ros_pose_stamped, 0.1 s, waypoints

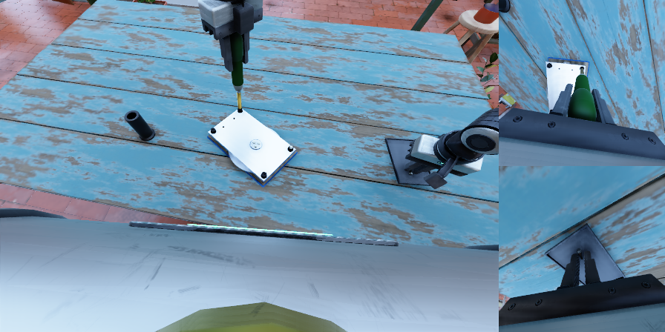R 347 -429 780, 15 -18 -97, 41 91 -10, 11. L 505 63 958, -1 -2 -100, 68 -73 1, 34. Base. Head 4 64. Camera 101 4 1234, 44 3 -90, 7 -100 0
right_pose: {position: {x: 0.3472, y: -0.4287, z: 0.7802}, orientation: {x: 0.204, y: 0.972, z: -0.071, w: 0.091}}
right_gripper: {position: 0.0109}
left_pose: {position: {x: 0.5046, y: 0.0628, z: 0.9583}, orientation: {x: 0.931, y: 0.365, z: -0.007, w: 0.006}}
left_gripper: {position: 0.0342}
base: {forward: 0.0000, left: 0.0000, turn_left: 0.000}
head: {pan: 0.070, tilt: 1.118}

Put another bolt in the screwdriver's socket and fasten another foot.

right_pose: {position: {x: 0.3483, y: -0.4292, z: 0.7784}, orientation: {x: 0.204, y: 0.972, z: -0.071, w: 0.091}}
left_pose: {position: {x: 0.5046, y: 0.0629, z: 0.9545}, orientation: {x: 0.931, y: 0.364, z: -0.007, w: 0.006}}
left_gripper: {position: 0.0000}
base: {forward: 0.0001, left: 0.0000, turn_left: 0.000}
